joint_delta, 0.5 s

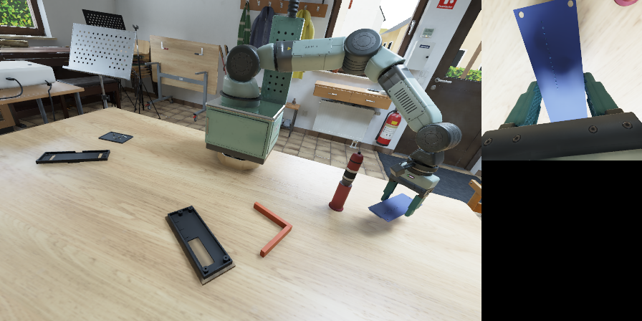R joints -99 73 -42 69 -129 -56 90, 131 560 74, 0 0 -100, -65 -76 0, 63. Camera 804 250 458, -84 -25 -49, -35 93 12

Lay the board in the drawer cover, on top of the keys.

R599436538612471560161494
